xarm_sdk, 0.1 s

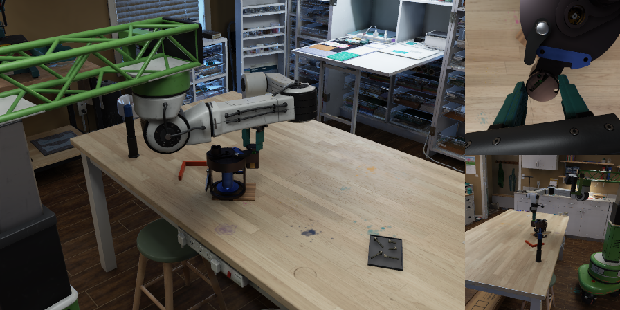R 805 130 179, -1 0 -100, -7 100 0, 47. Base. Camera -337 -894 896, 64 63 -44, 69 -72 -2
arm.set_servo_cartesian([804.9, 130.2, 178.7, 179.8, -0.6, -175.8])
arm.set_gripper_position(428)
base.move(0.0, 0.0, 0.0)

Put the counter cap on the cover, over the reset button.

arm.set_servo_cartesian([804.7, 130.3, 175.0, 179.9, -0.7, -175.8])
arm.set_gripper_position(375)
base.move(0.0, -0.1, 0.0)
